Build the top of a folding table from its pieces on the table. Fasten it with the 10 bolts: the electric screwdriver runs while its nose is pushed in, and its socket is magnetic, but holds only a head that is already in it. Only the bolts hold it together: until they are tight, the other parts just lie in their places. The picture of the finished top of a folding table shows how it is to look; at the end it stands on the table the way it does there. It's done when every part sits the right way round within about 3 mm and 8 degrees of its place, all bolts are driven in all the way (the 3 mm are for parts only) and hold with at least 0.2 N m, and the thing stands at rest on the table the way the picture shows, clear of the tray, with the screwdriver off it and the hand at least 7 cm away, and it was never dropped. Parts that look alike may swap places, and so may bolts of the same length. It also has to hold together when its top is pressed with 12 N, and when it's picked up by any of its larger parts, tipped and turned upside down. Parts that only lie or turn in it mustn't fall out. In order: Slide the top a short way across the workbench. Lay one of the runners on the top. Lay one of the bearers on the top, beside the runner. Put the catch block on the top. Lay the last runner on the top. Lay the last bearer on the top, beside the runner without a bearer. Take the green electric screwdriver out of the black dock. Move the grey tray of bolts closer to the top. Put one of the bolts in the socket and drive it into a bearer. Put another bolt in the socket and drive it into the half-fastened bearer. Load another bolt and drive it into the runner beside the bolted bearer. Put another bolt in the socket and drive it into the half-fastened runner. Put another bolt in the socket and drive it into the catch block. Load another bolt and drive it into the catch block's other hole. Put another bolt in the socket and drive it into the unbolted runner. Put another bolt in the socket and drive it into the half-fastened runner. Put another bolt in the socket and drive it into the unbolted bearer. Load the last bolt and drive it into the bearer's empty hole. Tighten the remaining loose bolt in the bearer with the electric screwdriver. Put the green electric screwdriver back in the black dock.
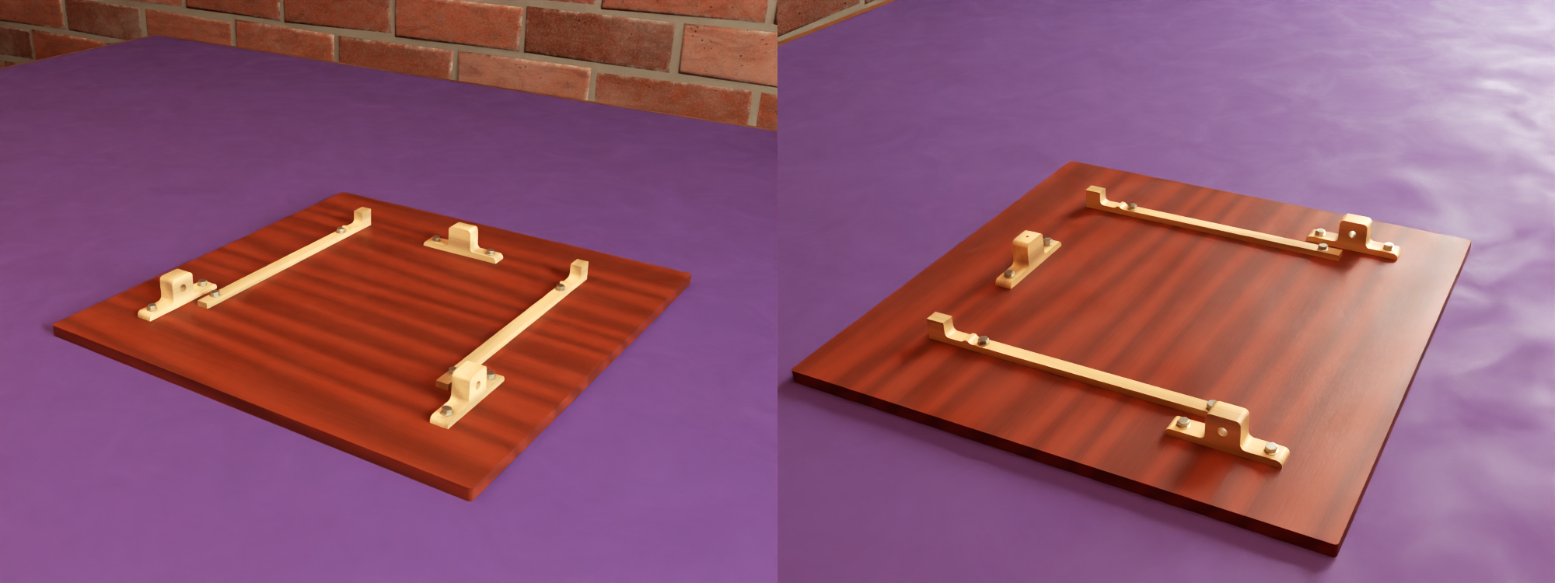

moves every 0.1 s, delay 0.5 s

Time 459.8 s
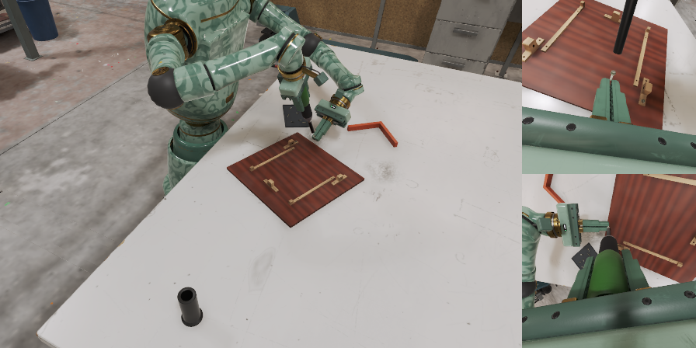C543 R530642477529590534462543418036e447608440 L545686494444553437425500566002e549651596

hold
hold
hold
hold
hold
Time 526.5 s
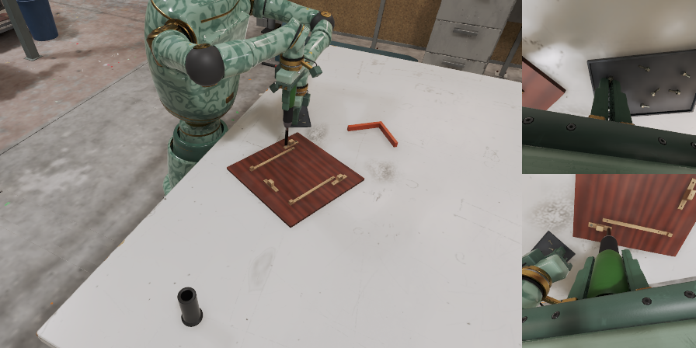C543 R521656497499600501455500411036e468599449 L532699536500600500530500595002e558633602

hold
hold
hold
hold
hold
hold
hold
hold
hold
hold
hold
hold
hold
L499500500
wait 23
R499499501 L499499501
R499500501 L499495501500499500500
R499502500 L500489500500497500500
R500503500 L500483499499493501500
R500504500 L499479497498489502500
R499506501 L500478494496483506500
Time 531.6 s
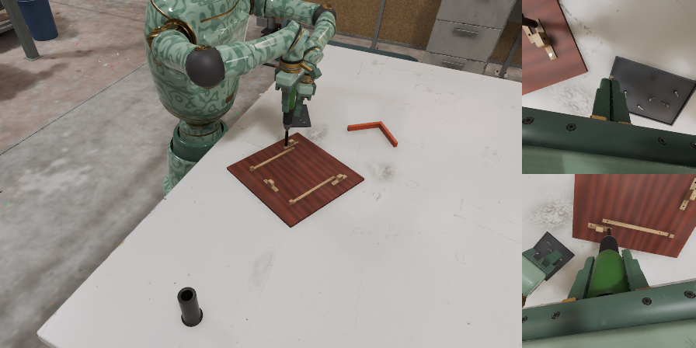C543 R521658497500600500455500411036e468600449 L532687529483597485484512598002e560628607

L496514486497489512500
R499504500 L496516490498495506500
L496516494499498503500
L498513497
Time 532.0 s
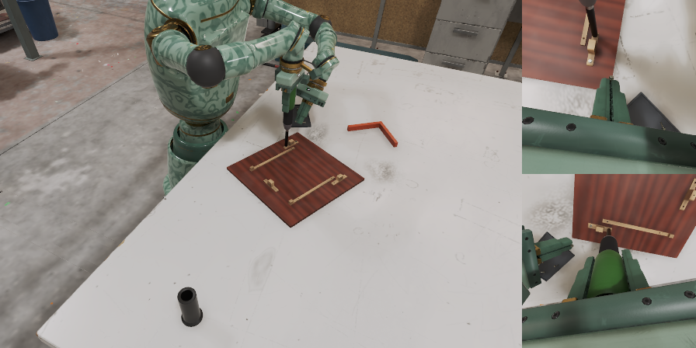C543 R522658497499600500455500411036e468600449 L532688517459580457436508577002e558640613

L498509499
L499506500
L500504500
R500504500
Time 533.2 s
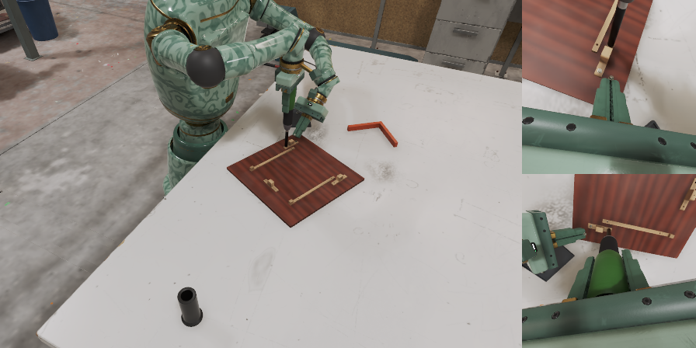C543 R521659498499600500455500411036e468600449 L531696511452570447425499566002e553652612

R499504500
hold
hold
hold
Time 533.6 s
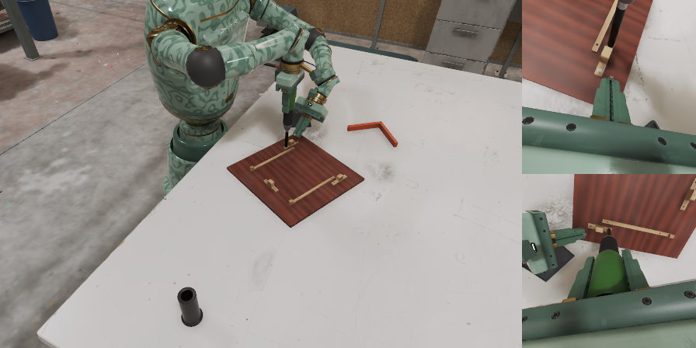C543 R522659498499600500455500411036e469600449 L531696511452570447425499566002e553652612

hold
hold
hold
R500504500501500500500
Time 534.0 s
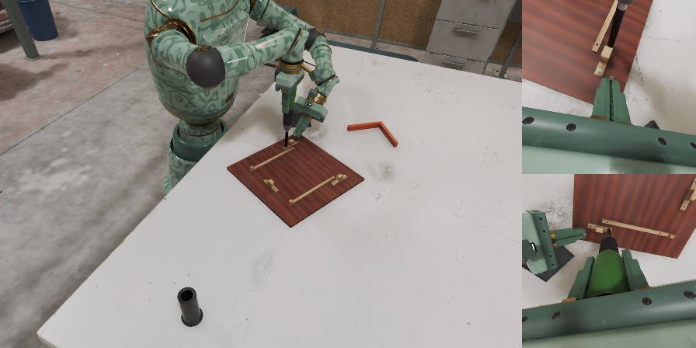C543 R521659498500600500455500411036e468601449 L531696511452570447425499566002e553652612

hold
hold
R500503500
hold
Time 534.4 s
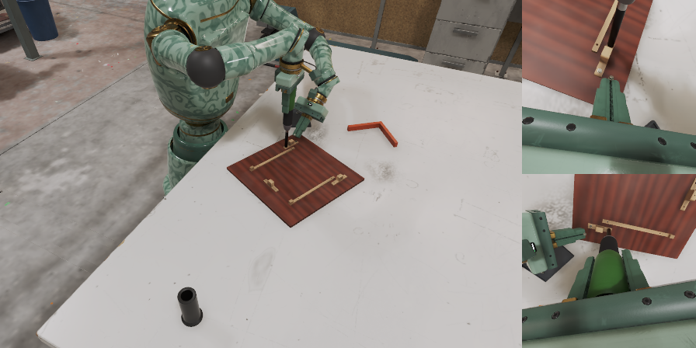C543 R521659498500600500456500410036e468601449 L531696511452570447425499566002e553652612

hold
hold
hold
hold
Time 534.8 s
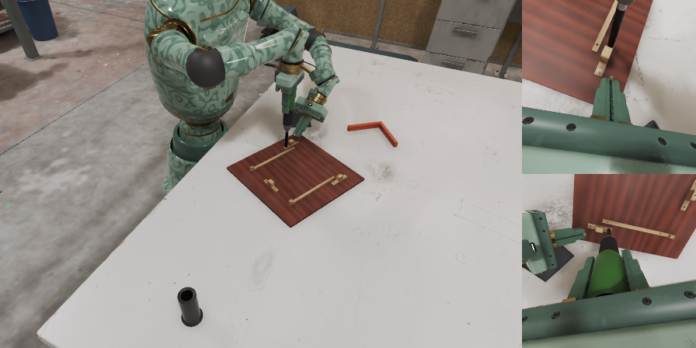C543 R521659498500600500455500411036e468601449 L531696511452570447425499566002e553652612

hold
hold
hold
hold
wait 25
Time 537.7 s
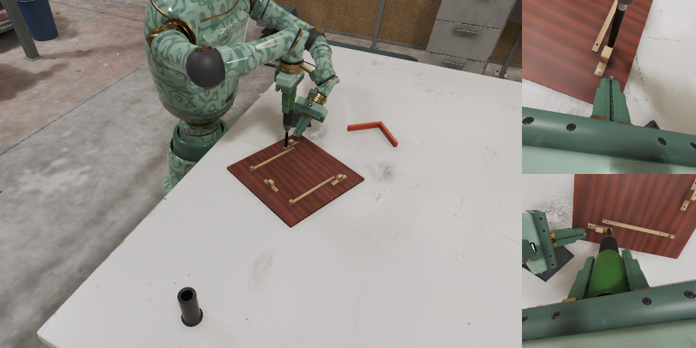C543 R521659498500600500455500411036e468601449 L531696511452570447425499566002e553652612

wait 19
R500503500
R500502500
R500500500
R500497500
R499493500
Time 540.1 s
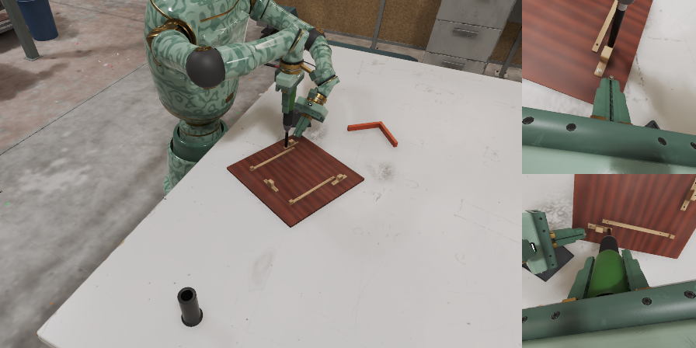C543 R521659498500600500455500411036e468601449 L531696511452570447425499566002e553652612

R499487500
R499479500502499499500
R499477499503499497500 L499502501500500500500
R498478498505500495500 L499500501499500501500
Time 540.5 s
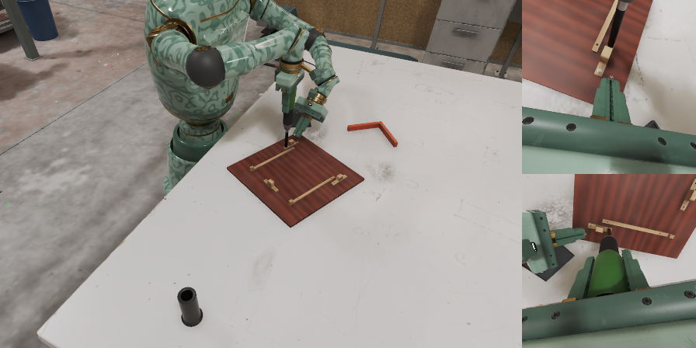C543 R521658498499600500455500411036e468600449 L531696511452570447425499566002e553652612

R496478498507500493500 L500496501498500502500
R494479498509500491500 L500492501496500503500
R493481497511500490500 L499487500494500504500
R494484497512500489500 L499486500494500505500
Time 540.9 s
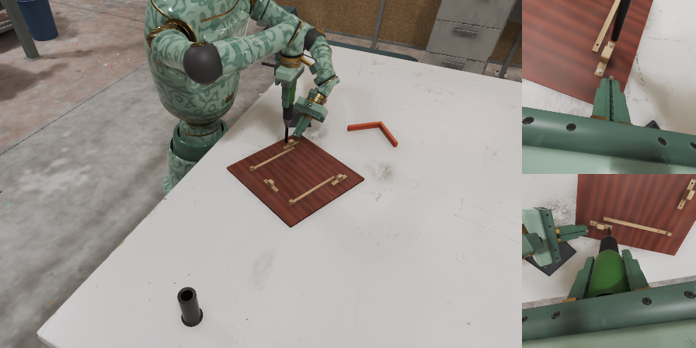C543 R521653497501600502456503410036e467598449 L531696511452570447425499566002e553652612

R495488498512500490500 L500486500494500506500
R496493500510500492500 L501487501494501506500
R498496501507500494500 L501489501495500504500
R499498500504500496500 L500492501496500503500
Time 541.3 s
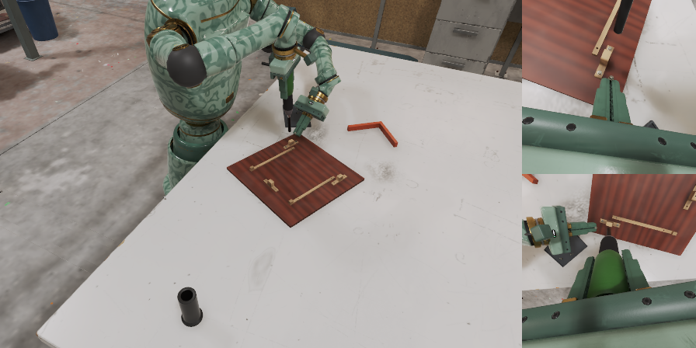C543 R519644496512598514457518411036e458598445 L531694511450566444425500566002e553653614

R499500501 L500495501
R499501501 L500498501499500501500
R500500501501500500500
hold
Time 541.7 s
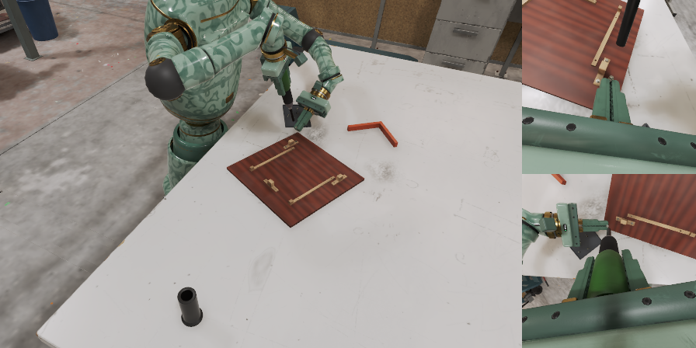C543 R518640496525592529461537416036e446603440 L531688511445556439425499566002e552655617

hold
hold
hold
hold
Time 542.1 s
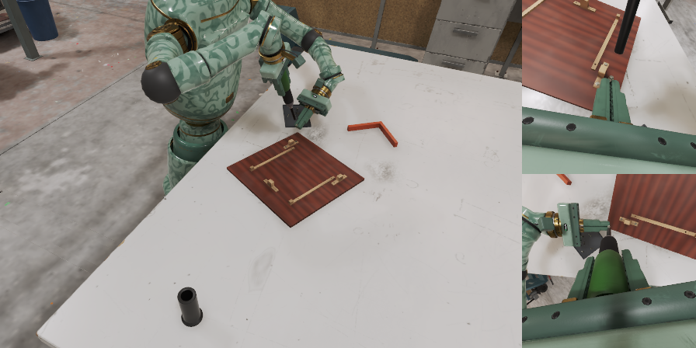C543 R518640496527591531462540417036e444605439 L531687511444553437425500566002e552655618

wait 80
R499499501
R499502502
R500505502
R502510504
R503513505
R503512505
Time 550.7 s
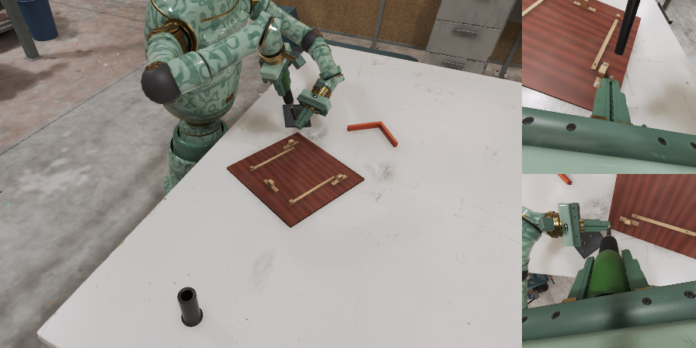C543 R518640496527591532462541417036e444605439 L531687511444553437425500566002e552655618

R502509504
R502507504 L499498500
R502506503
R501505503 L499497500
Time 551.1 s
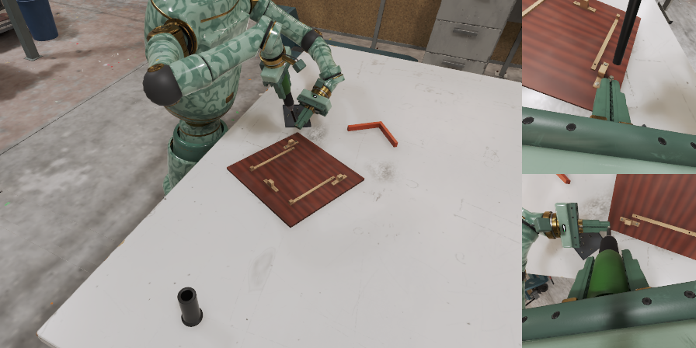C543 R518644497527591532462541417036e444606439 L531687511444553437425500566002e552655618

R501505502
hold
R500502502
hold
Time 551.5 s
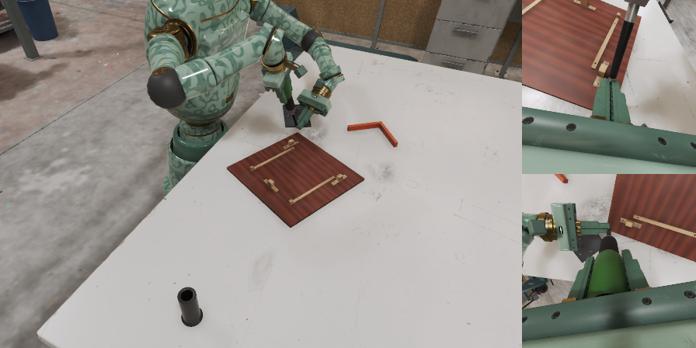C543 R520649498527591532462541417036e446608439 L531687511444554437425499566002e552655618

R499500501
R498498500
R498496500
R498497500
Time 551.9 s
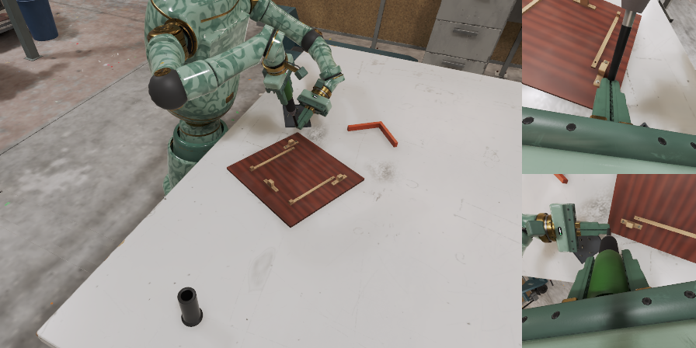C543 R520650499527591532462541417036e447609440 L531687512444554437425499566002e552655618

hold
R499499501500500500500
hold
hold
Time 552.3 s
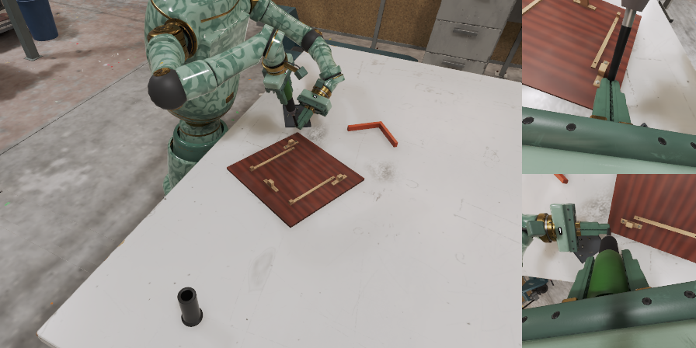C543 R520649498528591532462541417036e447609439 L531687512444554437425499566002e552655618

hold
R500499500
hold
hold
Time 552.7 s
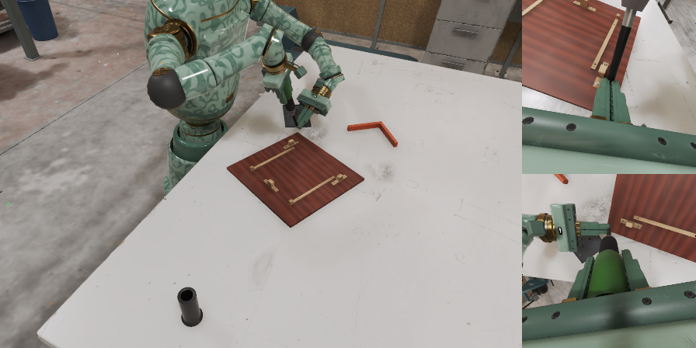C543 R520649498528591532462541417036e446609439 L531687511444553437425499566002e552655618

hold
hold
hold
hold
hold
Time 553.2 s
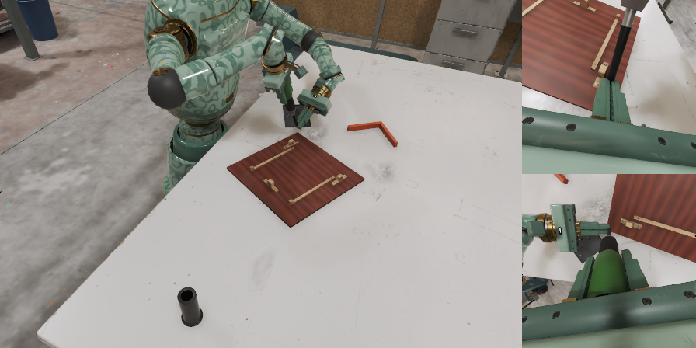C543 R520649498527591532462541417036e446609439 L531687511444553437425500566002e552655618

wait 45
L499500500499500500514
L499500500499500500507
hold
hold
L500499501
R499497500 L501497502
R499496499 L502496504
R498494498 L503494507499502497500
R498492498499500501500 L504493511498506492500
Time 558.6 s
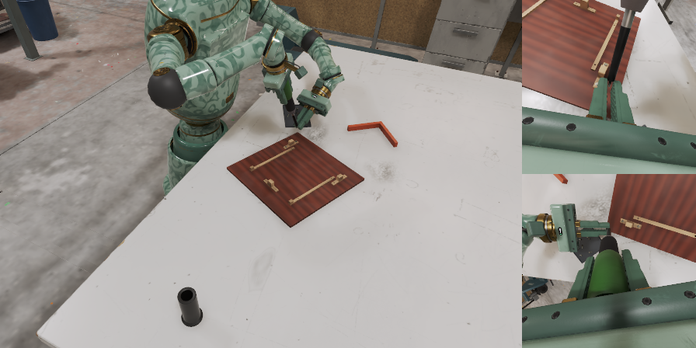C543 R520649498527591532462541417036e447609440 L531687511444553436425500566007e552656618

R499491497497500502500 L505494516496511485500
R501492497496500503500 L504495520494516478500
R503494497494500505500 L502499523492523471500
R505497497492500507500 L501502524491528467500
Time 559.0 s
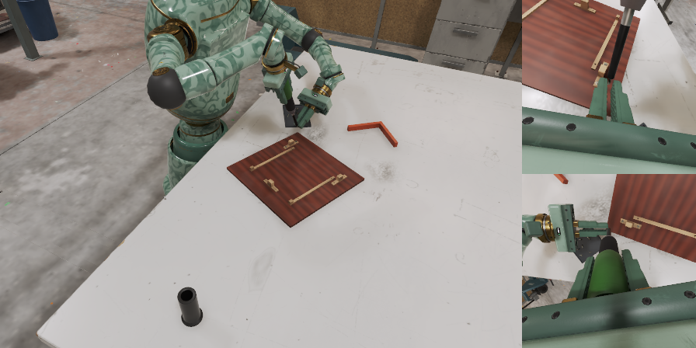C543 R520648498527591532462541417036e446609439 L532686512444553437425500566007e552655619

R507499498491501508500 L500503525492533465500
R507500499490501509500 L499503526493536465500
R507500498490500509500 L499502526494538467500
R507500498490500508500 L500502527496539469500
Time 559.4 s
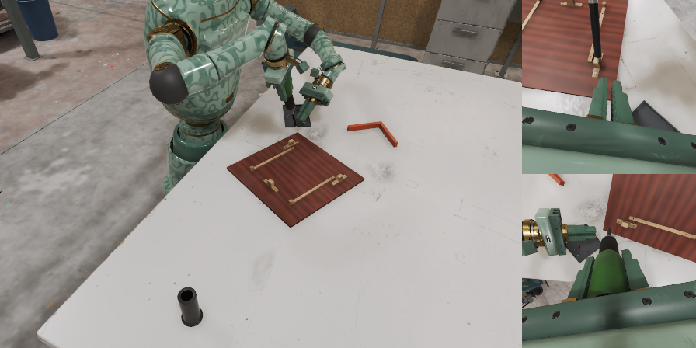C543 R520646497524593528460535415036e448606440 L534684520448563443442523578007e554652623

R506502499491500506500 L500502527498541471500
R504503500493500505500 L500502527500543473500
R503504500496500504500 L500502527502544476500e503492497
R502504500497500502500 L500502527504545477500
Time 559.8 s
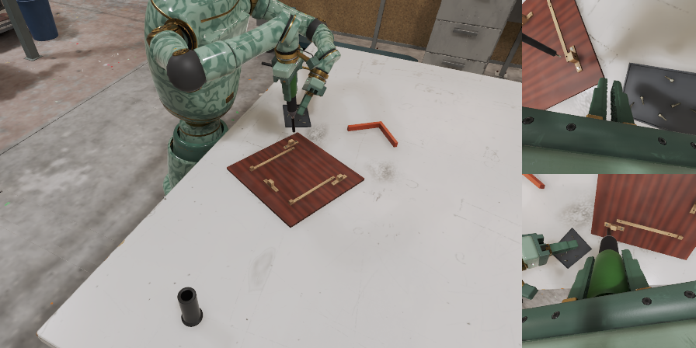C543 R523646496511598514456517412036e458600444 L534685530460581457504549587007e556647626

R500504500 L499503526506545480500
R499502500 L499504525507544483500
L500507521507538487500
L500510517507529490500
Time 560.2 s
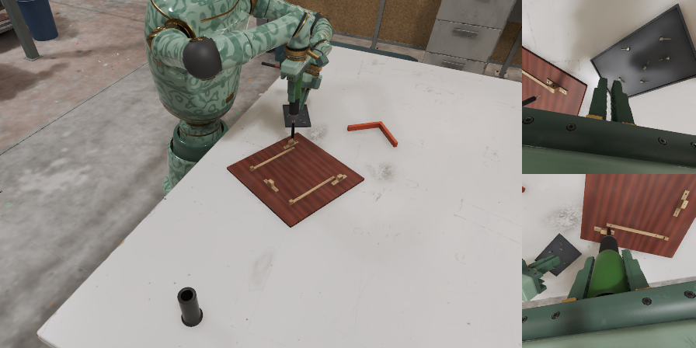C543 R525647495501600502455502411036e467595449 L535686542476593474570535561007e558642627

L499512512505520493500
L499511507503512496500
L499509503
L500507501e497508500
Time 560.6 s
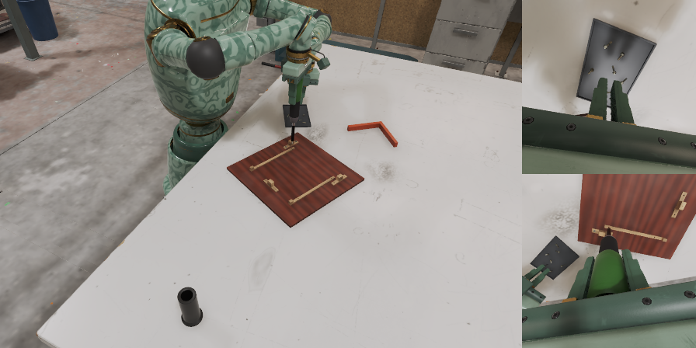C543 R526650495500600500455500411036e469595450 L535688552492599492599509506007e559639626

hold
hold
hold
hold
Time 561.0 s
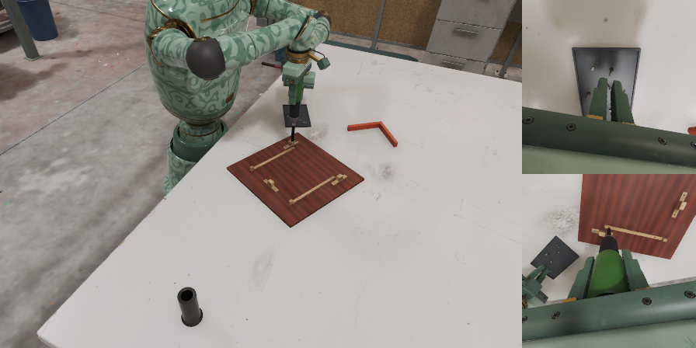C543 R526649495500600500455500411036e469595450 L535692556500600499598500480007e559640625

hold
hold
hold
hold
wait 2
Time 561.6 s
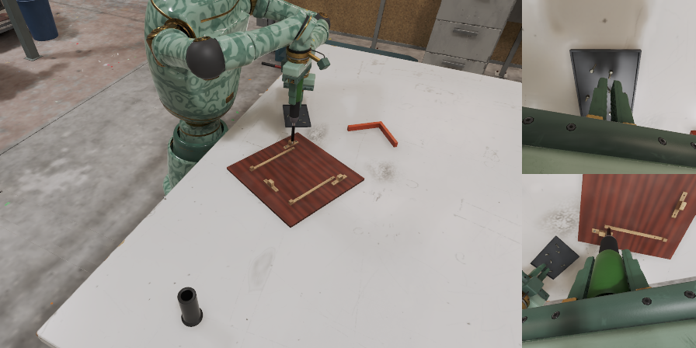C543 R526649495500600500455500411036e469595450 L535694556500600500598500480007e558642625

hold
hold
hold
hold
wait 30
